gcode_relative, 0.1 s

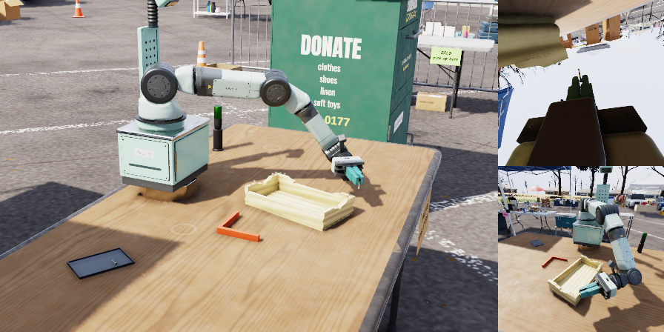R 629 109 108, 57 -82 -10, 82 57 0, 6. Camera 987 -1631 770, -37 87 -34, 92 39 2

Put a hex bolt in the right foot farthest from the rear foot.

G91 G1 X-2.3 Y-1.8 Z0.5 A0.0 B0.0 C0.0 S0.1
